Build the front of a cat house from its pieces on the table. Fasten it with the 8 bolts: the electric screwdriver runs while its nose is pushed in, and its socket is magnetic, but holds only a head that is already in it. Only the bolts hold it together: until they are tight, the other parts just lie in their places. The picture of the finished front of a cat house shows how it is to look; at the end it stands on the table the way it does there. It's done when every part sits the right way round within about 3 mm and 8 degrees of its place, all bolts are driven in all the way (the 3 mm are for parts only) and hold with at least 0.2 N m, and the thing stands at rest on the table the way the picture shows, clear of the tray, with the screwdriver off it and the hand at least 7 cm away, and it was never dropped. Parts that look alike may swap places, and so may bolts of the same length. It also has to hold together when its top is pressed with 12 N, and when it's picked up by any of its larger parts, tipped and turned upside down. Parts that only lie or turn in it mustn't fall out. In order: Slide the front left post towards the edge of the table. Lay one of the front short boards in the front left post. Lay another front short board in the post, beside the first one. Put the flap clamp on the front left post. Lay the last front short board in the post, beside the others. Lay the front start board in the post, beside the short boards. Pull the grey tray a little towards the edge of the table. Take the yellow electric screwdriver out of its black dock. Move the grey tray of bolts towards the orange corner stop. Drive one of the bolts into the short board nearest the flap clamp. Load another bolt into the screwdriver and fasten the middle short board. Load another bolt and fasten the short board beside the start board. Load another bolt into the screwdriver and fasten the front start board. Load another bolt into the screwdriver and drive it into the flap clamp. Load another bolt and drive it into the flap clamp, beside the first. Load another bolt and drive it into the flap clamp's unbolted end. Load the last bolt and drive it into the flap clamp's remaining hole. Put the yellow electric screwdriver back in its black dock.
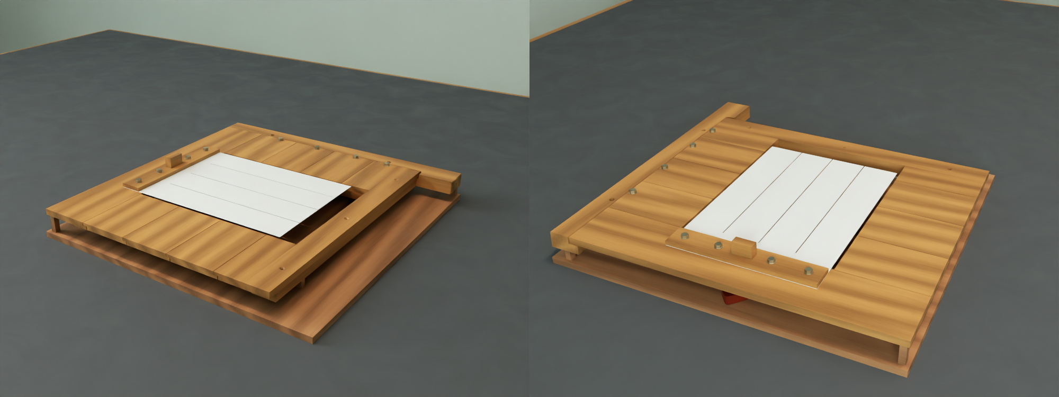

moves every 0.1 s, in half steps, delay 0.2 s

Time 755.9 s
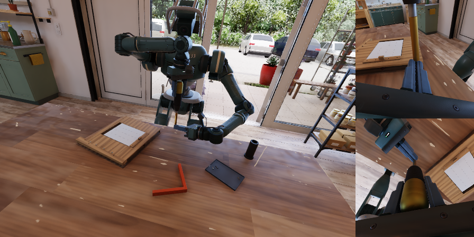C531 R504573425500600499415500447036e438529458 L504616422414517547551529581001e602599452

R501502498 L502496501525500485500
R499502497 L501496503524500487500
R497502496501486498500 L501496503520500490500
R498502499500448500500
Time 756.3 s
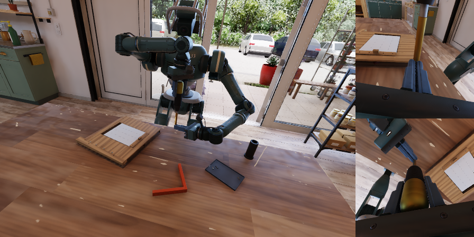C531 R505573425499600499415499447036e439529458 L505617422416519550553509584001e602597451

R498502499500414500500
R498502499500396500500
R499502497500394500500
R498502499500392500500
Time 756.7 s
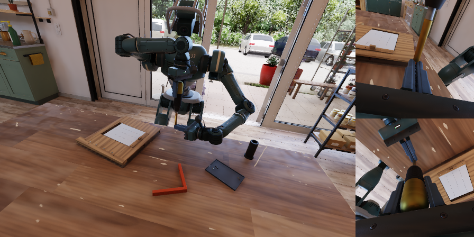C531 R505573425500600500437500422036e439530457 L505617423417518552553499585001e602597450

R500502500498406499500
R500502500498446499500
R500502500500498500500
R500502500500554500500
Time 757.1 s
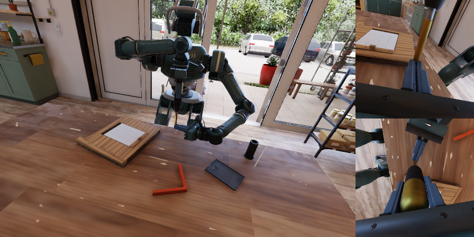C531 R505574425500600500506500400036e438533456 L505617423417519552553499585001e602597450

R500500500498574499500
R500500500498548499500
R500500500498516499500
R500502500
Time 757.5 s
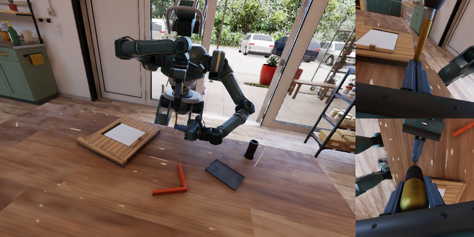C531 R505574425500600500483500402036e438533457 L505617423417519552553499585001e602597450

hold
hold
R500502500500500500500
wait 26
L500498500500500500514
L500498500500500500513
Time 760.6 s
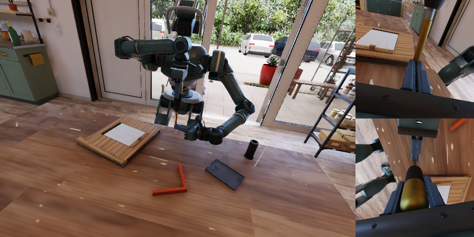C531 R505574425500600500476500403036e438533457 L505617423417519552553499585001e602597450

hold
hold
R497494501 L503504499503500499500
R483492503 L513502491505498494500e508488493
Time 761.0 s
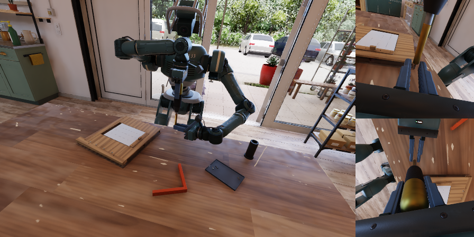C531 R505574425500600500476500403036e438533457 L505616422417518552553500585014e602596450

R462492500e468492512 L526502481508496484500
R437500484 L539506469519490460500
R421510465 L541512464530484437500
R414518457 L545516457536474424500
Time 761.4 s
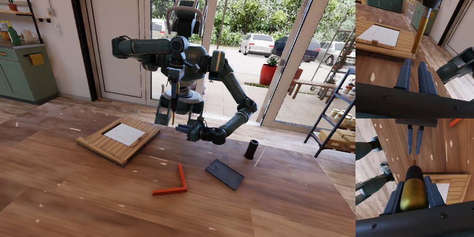C531 R499574424500600500476500403036e435533458 L508617420417523551551491586014e603594449

R413518455500498500500 L548518454536466419500
R414516453 L552518456535460421500
R412512452 L552516456533452420500
R409510453 L552518456528446422500
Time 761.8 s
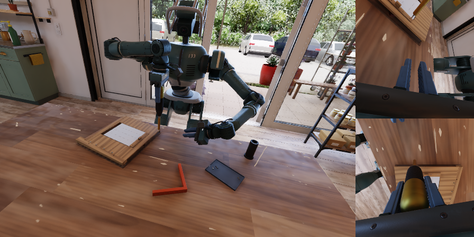C531 R482578415501600500476500403036e424536461 L519621411428553545516449585014e607583444

R408512455 L553516457524440425500
R419516460 L553514454520436430500
R434520467 L552510451515432434500
R457526480 L552514451510426436500
